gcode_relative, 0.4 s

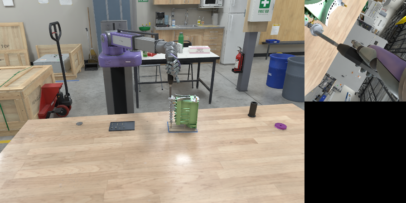R 814 315 336, 64 -70 -31, 71 70 -11, 0, tips 65 96 79, 21 42 87, 5 33 80, -11 29 74, -28 36 70. Base. Camera 1829 171 659, -91 7 -42, 8 100 -1

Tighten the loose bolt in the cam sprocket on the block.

G91 G1 X-0.4 Y-0.7 Z8.2
